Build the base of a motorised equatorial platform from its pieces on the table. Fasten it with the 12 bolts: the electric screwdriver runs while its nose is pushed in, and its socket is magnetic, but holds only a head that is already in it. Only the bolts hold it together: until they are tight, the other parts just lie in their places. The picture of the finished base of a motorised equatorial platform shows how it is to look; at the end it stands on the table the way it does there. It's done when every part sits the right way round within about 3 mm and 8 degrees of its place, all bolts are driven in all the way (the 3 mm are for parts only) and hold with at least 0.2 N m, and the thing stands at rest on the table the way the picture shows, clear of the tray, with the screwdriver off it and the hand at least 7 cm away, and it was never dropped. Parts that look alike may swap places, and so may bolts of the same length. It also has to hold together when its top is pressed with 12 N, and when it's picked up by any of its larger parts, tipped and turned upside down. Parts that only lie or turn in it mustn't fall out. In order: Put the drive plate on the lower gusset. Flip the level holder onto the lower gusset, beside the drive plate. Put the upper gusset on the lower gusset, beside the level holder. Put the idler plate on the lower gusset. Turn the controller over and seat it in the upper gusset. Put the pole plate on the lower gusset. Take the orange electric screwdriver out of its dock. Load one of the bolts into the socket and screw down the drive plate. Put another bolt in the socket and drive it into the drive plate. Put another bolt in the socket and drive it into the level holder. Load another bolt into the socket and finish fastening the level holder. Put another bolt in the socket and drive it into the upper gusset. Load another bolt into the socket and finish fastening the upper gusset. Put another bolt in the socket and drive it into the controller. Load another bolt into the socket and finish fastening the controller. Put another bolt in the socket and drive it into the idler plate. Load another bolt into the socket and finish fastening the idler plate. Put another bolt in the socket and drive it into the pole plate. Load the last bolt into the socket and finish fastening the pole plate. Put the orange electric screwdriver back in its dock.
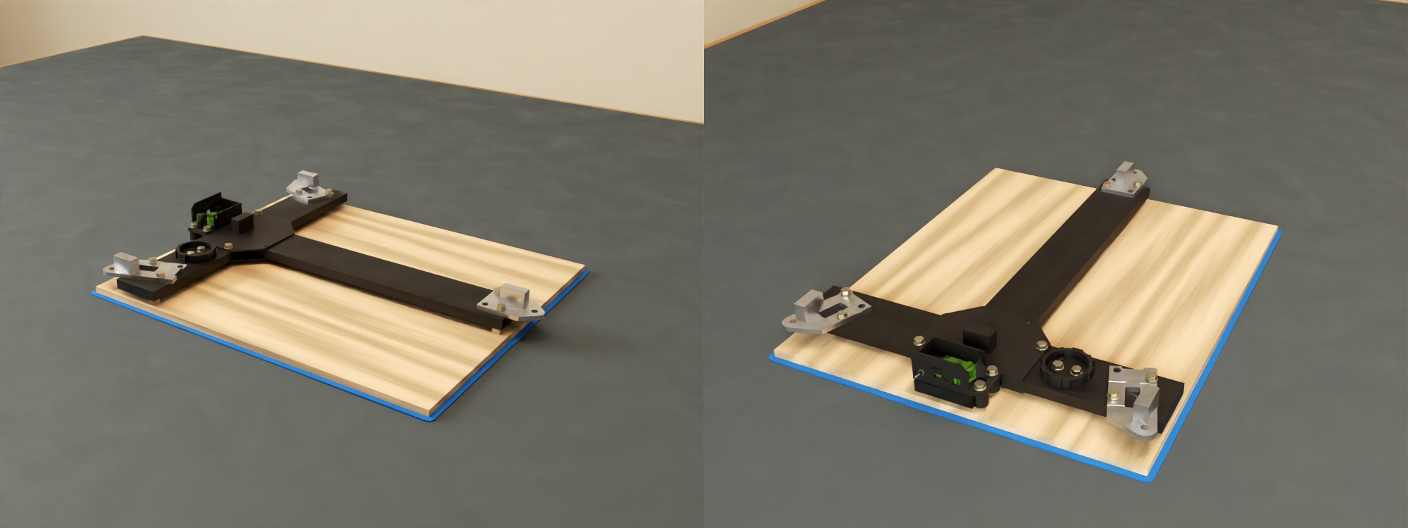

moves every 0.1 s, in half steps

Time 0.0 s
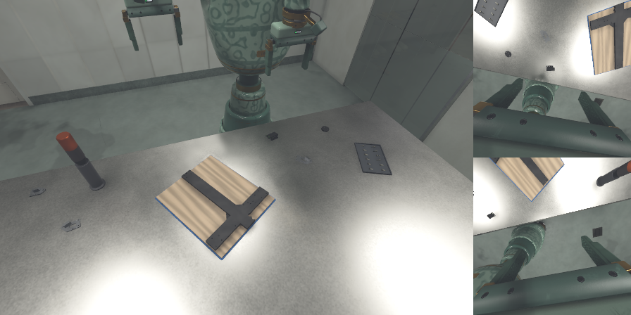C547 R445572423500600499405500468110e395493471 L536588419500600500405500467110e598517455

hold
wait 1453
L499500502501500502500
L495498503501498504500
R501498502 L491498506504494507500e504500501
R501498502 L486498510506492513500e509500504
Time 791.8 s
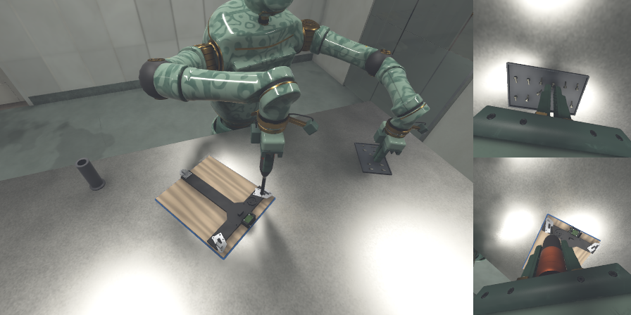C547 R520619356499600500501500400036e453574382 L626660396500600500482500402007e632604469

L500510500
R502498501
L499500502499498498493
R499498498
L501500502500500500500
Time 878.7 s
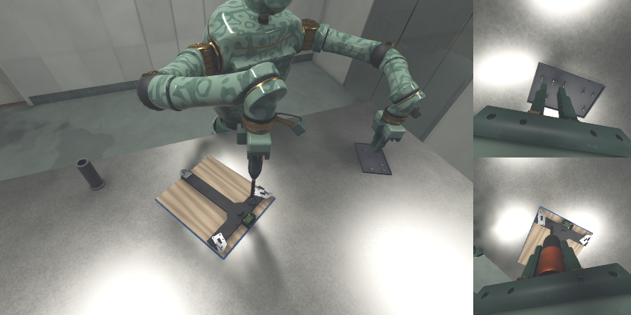C547 R512615350499600500500500400036e450581381 L628657407500600500500500400022e639601480

hold
hold
hold
hold
hold
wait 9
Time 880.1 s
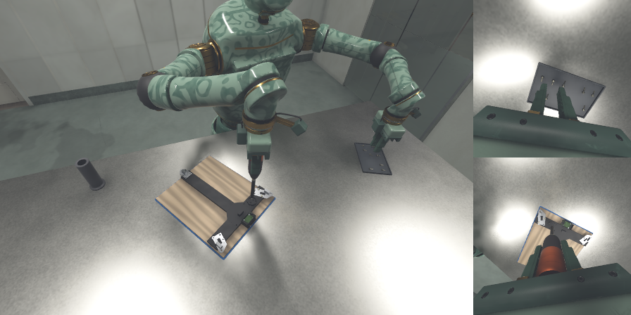C547 R512615350499600500500500400036e450581381 L628657407500600500500500400022e639601480

hold
hold
hold
hold
hold
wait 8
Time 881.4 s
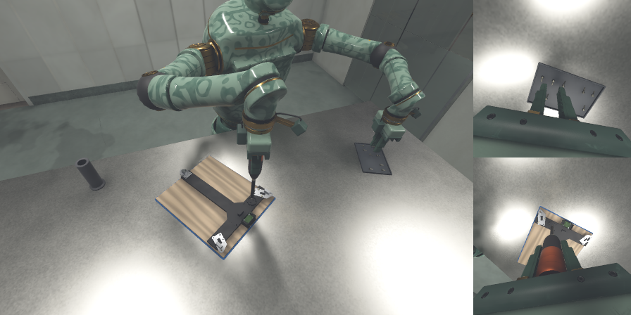C547 R512615350499600500500500400036e450581381 L628657407500600500500500400022e639601480

hold
hold
hold
hold
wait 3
R499498502 L501500502500500500487
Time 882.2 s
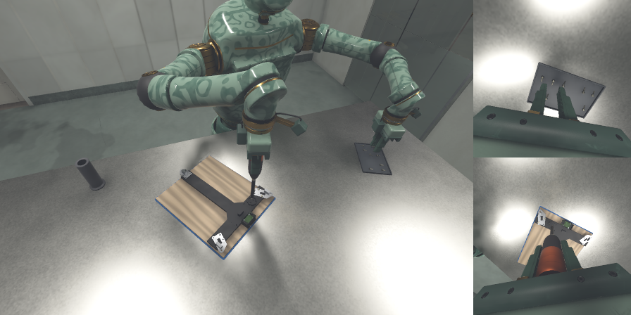C547 R512615350499600500500500400036e450581381 L628657407500600500500500400022e639601480

R498508501 L499502502
R498516501 L498504501
R496518501 L500504500500502500500
R496514501 L501504502
R499508502 L499504502
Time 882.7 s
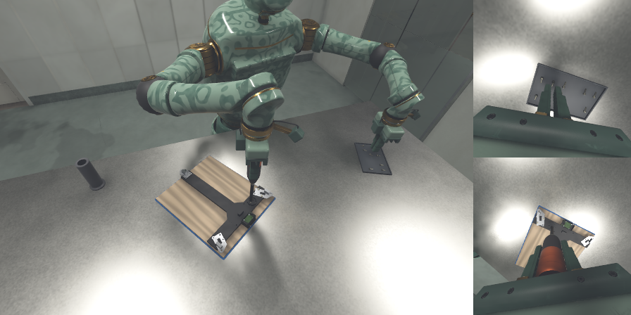C547 R511619350499600500500500400036e449584381 L628658407500600500499500400007e639602480

L499504502
R499498504 L501504502500502500500
R499496504 L501506502
R501496502 L498508501
R502496499 L499510502
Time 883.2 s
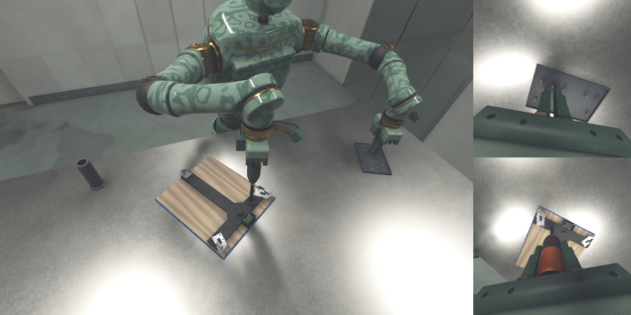C547 R511620350499600500500500400036e449584381 L628661407500600500498500400007e639603480

L499508502
R498498499 L501502502500500500493
hold
R499498502
R500498506
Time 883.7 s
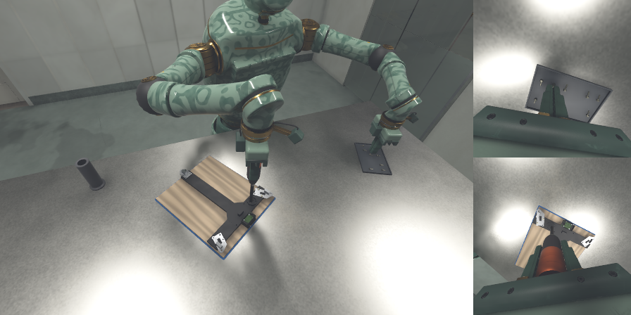C547 R511620350499600500500500400036e449584381 L628661407500600500498500400002e639604480

R502496506
R503496503
R504496501
R500498500
hold
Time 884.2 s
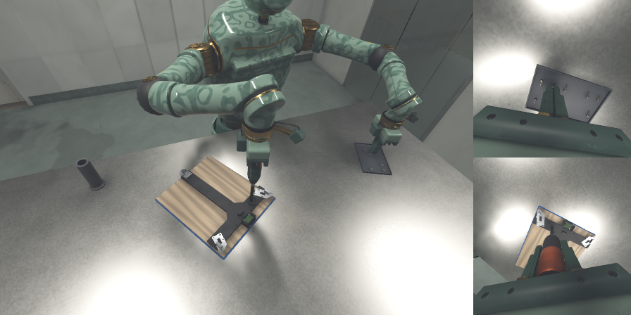C547 R511620350499600500500500400036e449584380 L628661407500600500498500400002e639604480

hold
hold
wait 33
R498500501 L498488501
R498504501 L496472501498504501500
R499506502 L486460502494516502500
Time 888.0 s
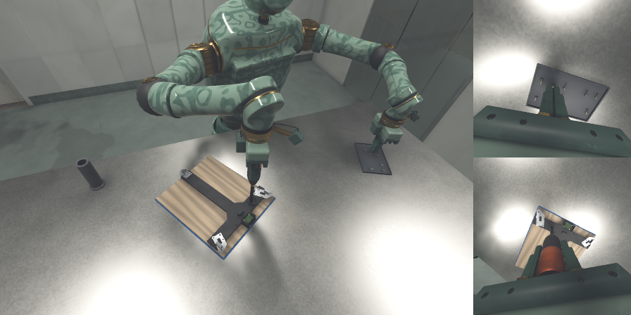C547 R511621350499600500500500400036e449585380 L627659407500600500497500400002e639603480

R499508502 L474458503493528504500
L462464504489542507500e508506514
R500506500 L454474506486556510500
L448480508484562510500
L446480506482562509500
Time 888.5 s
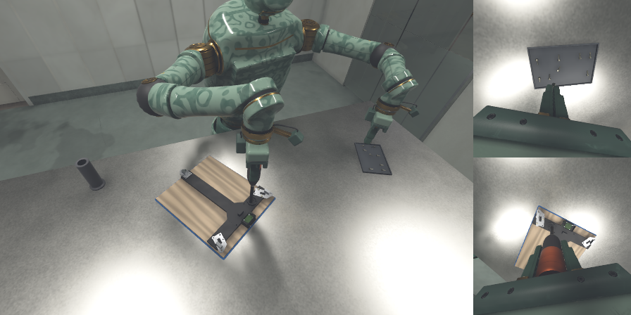C547 R511621350499600500500500400036e449585380 L616650408491599490455487412002e642604484

L446480506480564510500
L446480508479564508500
R498506501 L446480508479562506500
L446480506476560504500
L446484506474560503500
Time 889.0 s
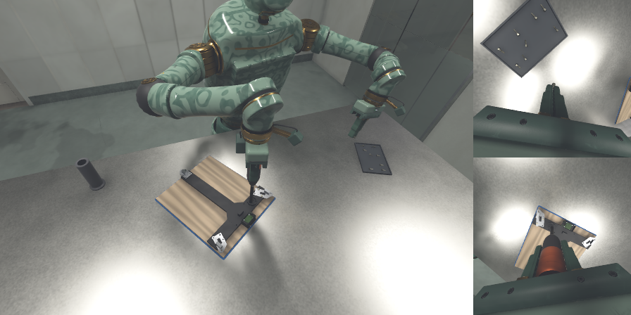C547 R511622350499600500500500400036e449586380 L600644410476595479415469457002e642610487

L446488508471560501500
R501504502 L446490506469558500500
L443490505466558497500e491544505
L444492507464556495500
L444494507463554493500
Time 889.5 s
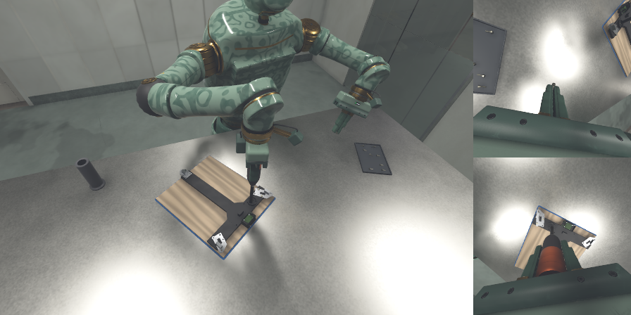C547 R511622350499600499500499400036e449586380 L585641413463587468407467519002e640620489

L444494507461552492500
R498506501 L444494507459552492500
L446494508461550492500
L450494507463548493500
L460494507471538493500
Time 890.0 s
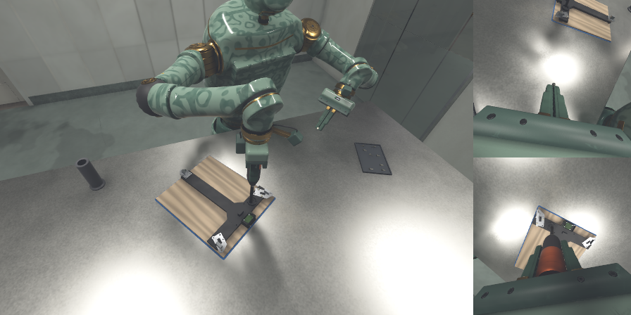C547 R511622350499600499500499400036e449586380 L570640415450576458429492570002e636631490

L472496505480526495500
L485498504489514499500e490518501
hold
hold
R498506501 L500498500
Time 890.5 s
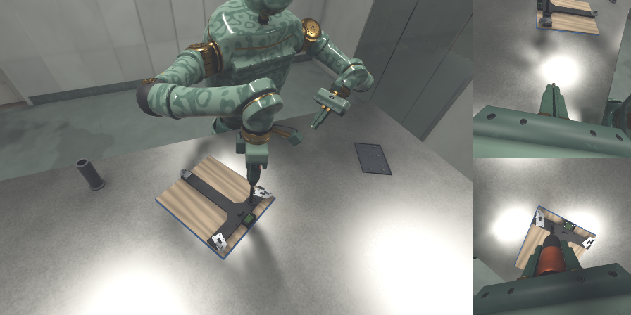C547 R511622350499600500500500400036e449586380 L566639416446573457438500578002e634634490

hold
hold
R501504502
R501506502
hold
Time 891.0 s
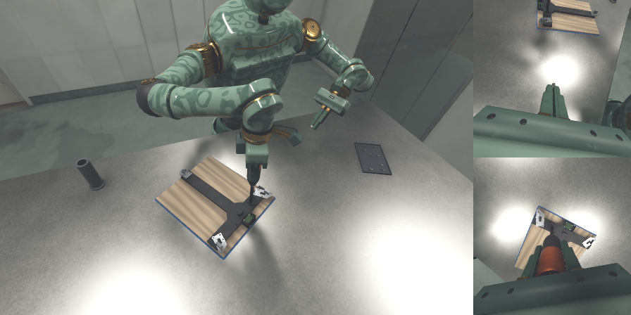C547 R511622350499600499500499400036e449586380 L566639416447573457438500578002e634634490

R500504500
R500504500
hold
hold
R500506500
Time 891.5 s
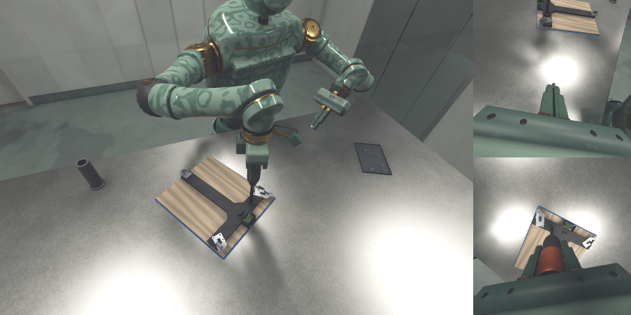C547 R511622350499600500500500400036e449586380 L566639416447573457438500578002e634634490

hold
hold
hold
R498506501
hold
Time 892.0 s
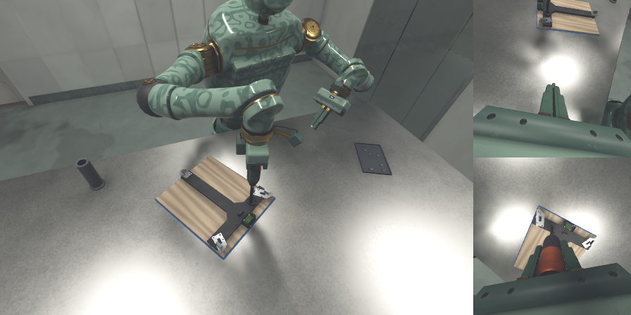C547 R511623350499600500501500400036e449586380 L566639416447573457438500578002e634634490

hold
hold
hold
hold
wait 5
R501506502
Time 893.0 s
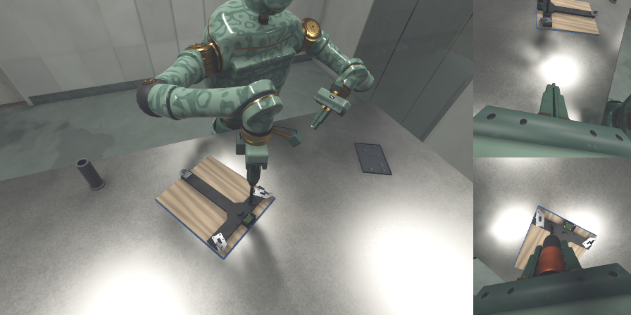C547 R511623350499600500500500400036e449586380 L566639416447573457438500578002e634634490

hold
hold
R498508501
hold
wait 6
R498508501
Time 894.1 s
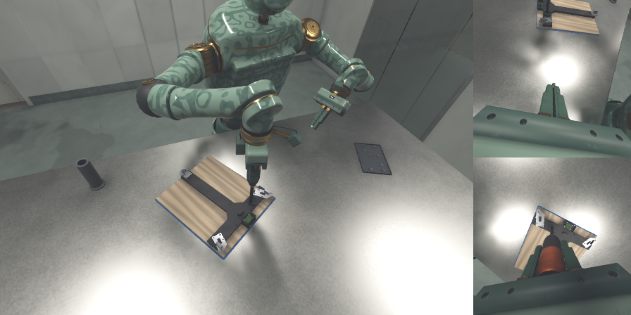C547 R511623350499600499500499400036e448586380 L566639416447573457438500578002e634634490

hold
hold
hold
hold
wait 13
R498504501
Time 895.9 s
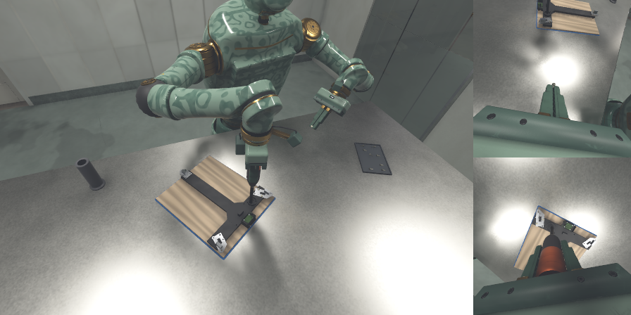C547 R511623350500600499500499400036e448586380 L566639416447573457438500578002e634634490

R498492501
R501474502
R501452504
R507434511501502498500
R520442528507506494500
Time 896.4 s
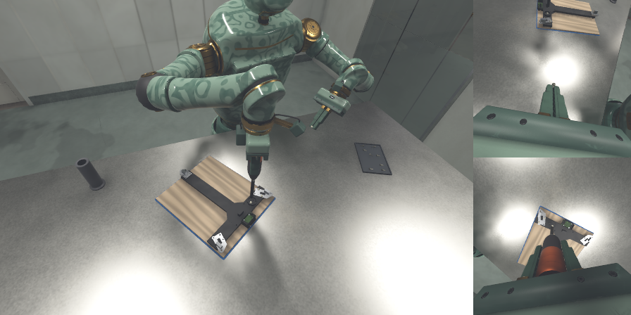C547 R512614351500600501500501400036e450580381 L566639416447573457438500578002e634634489

R535458546512510491500
R549470566517514487500
R557476580520518482500e510496499
R559480581522518482500 Le500502500
R559484581524518481500
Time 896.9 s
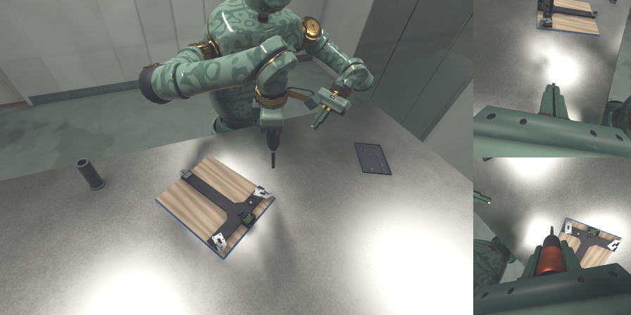C547 R525605369514598515487517402036e453577381 L566639416447573457438500578002e634634490

R561492581524518481500
R559492581522518482500
R558494584522518482500
R561500579522518482500e505516497
R557504574522516482500
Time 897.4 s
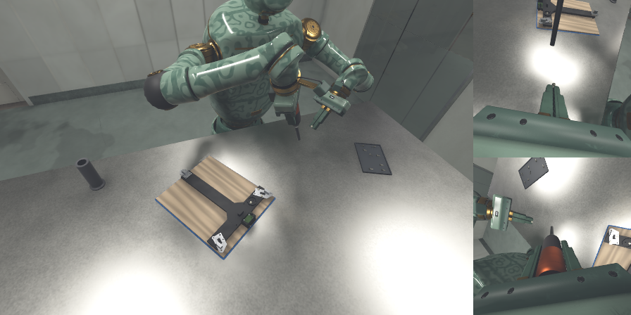C547 R542605390534589531476540412036e455580380 L566639416447573457438500578002e634634490

R549502566518514483500
R535502546513510488500
R522500529510506491500
R510496516505504495500
hold
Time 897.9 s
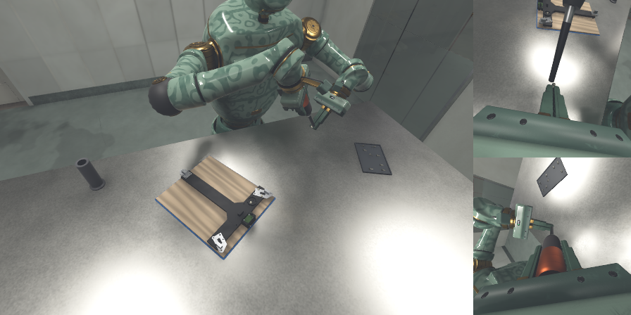C547 R551605401545581537473552419036e457584379 L566639416447573457438500578002e634634490

R499498502
hold
R498498501
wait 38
R497498503
R495500503
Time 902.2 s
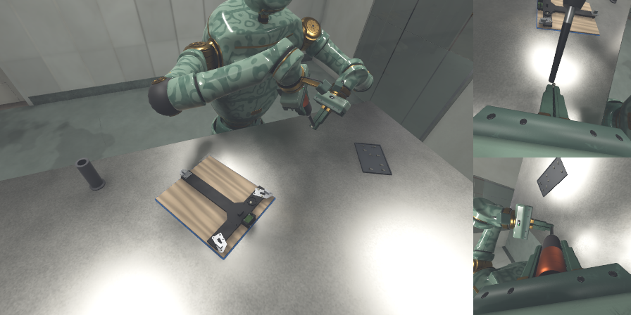C547 R551605401545581537473552419036e456584379 L566639416447573457438500578002e634634490

R493502506
R495504505
R497504505
R499504504
R500502506
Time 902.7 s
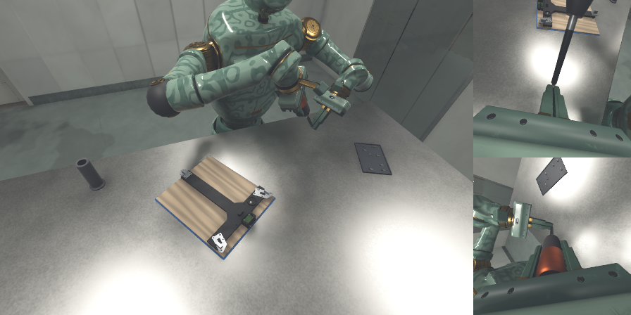C547 R550607402545581537473552419036e455585379 L566639416447573457438500578002e634634490

R500502506
hold
R503498503
hold
R505500503
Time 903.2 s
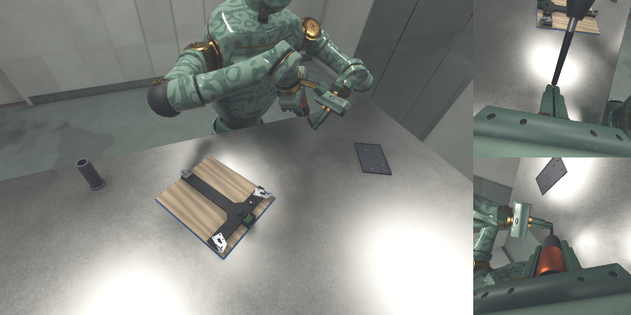C547 R550608403545582536473551419036e456585379 L566639416447573458438500578002e634634490

R502502501 L498496501
R498502501
R497502503
R497502505
R500500506495492497500 L498494501498500501500
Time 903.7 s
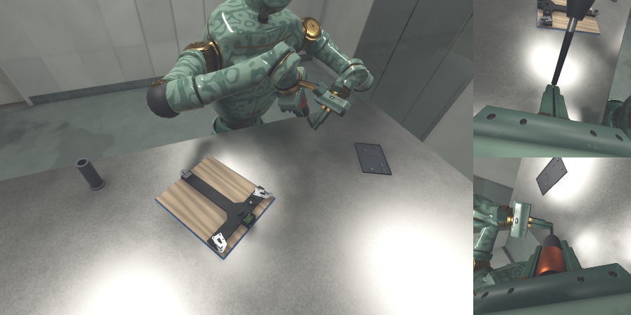C547 R550608403546581537473552419036e455586379 L566639416447573458438500578002e634634490

R501500504490480492500
R502500501481464484500 L498496501
R502502501473450478500
R501500502468442473500
R501500502467440471500
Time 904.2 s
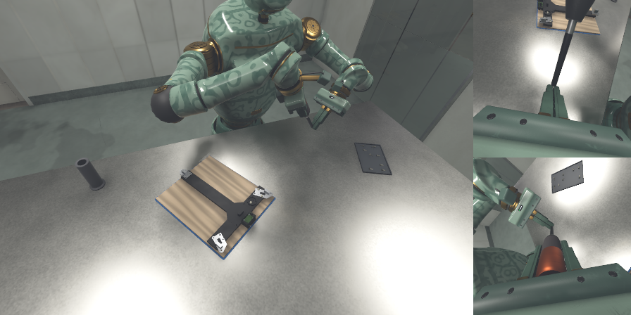C547 R550608403546581537513535407036e457590379 L566639416447573457437500578001e634634490

R501500502468440473500
R501500502468440473500
R501500502467440471500
R501500502467440471500
R501498502484470486500
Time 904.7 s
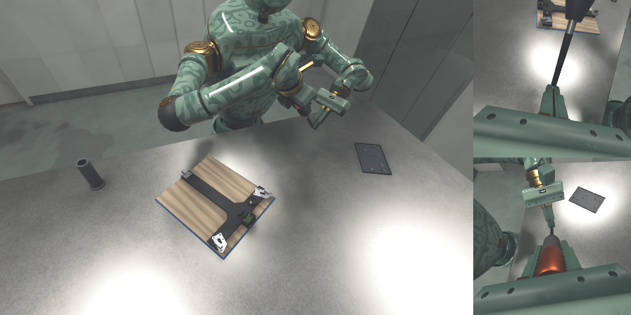C547 R549609403546581537566496425036e460597378 L566639416447573457438500578001e634634490

R501498504510516508500
R499498504526544520500
R499498504531556525500
R499498504534558526500
R499498504534558526500
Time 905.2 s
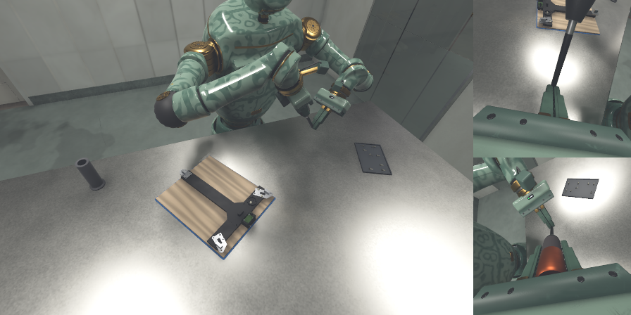C547 R550609403546581537533523408036e458593378 L566639416447573457438500578001e634634490

R501498504524540519500
R501498502508512506500
R501498502
hold
R499498504499498498500
